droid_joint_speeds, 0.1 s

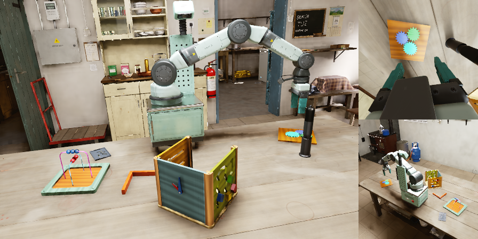R joints -81 60 -3 62 4 58 2, 111 588 171, 0 -1 -100, 97 -23 0, 82. Camera 1130 -139 536, -94 14 -33, 16 98 -6

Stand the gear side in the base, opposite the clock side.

[-0.10, 0.40, 0.04, -0.16, -0.01, -0.25, 0.08, 0.13]
